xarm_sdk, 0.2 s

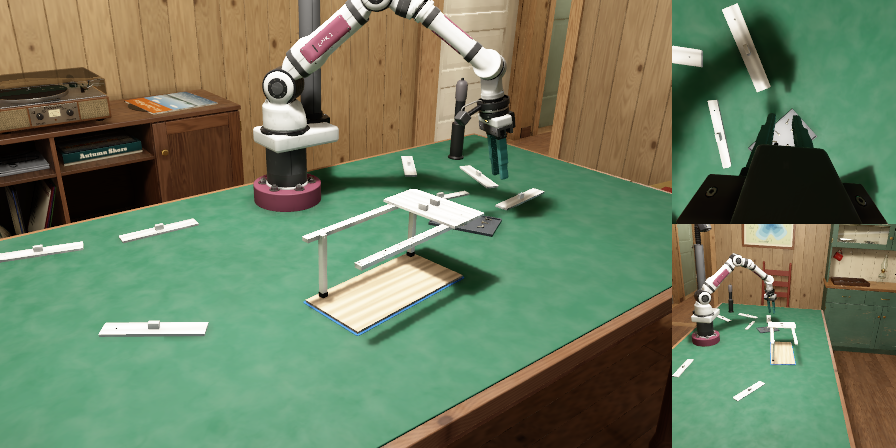R 380 343 115, 10 18 -98, 95 -32 4, 24. Camera 1231 -710 570, -75 52 -41, 57 82 0
arm.set_servo_cartesian([379.5, 343.1, 115.1, 177.8, -11.6, 71.6])
arm.set_gripper_position(254)

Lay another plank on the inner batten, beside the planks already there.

arm.set_servo_cartesian([365.3, 392.7, 94.1, 178.3, -10.5, 80.9])
